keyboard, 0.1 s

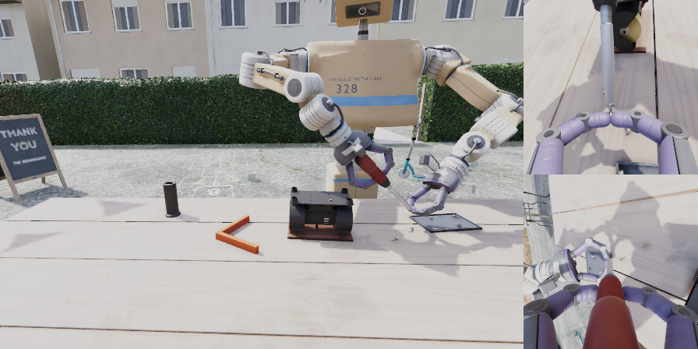R 297 215 666, 70 71 -1, -71 70 1, 23, tips 0 -20 130, 0 19 130. L 387 310 658, -68 69 -25, -14 22 97, 0, tips 0 7 128, 0 -7 128. Base. Camera 366, -1 28 96, 100 2 0

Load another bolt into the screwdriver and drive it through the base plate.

R> d1 k1 q1 x14
